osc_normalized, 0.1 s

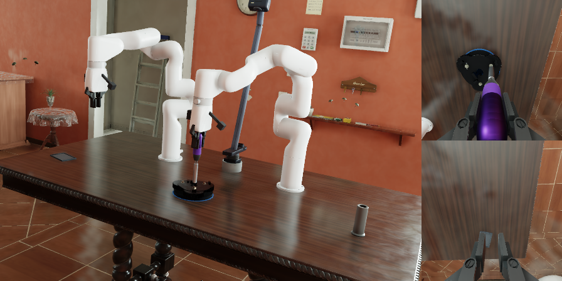R 481 -470 320, 0 1 -100, 100 -3 0, 20. L 471 56 238, 2 -3 -100, 100 1 2, 33. Camera 1949 877 649, -86 -45 -23, -48 88 9

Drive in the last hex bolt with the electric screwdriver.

[0.000, 0.000, 0.000, 0.000, 0.000, 0.000, 0.56, 0.002, 0.007, -0.023, -0.013, 0.006, 0.000, 0.99]
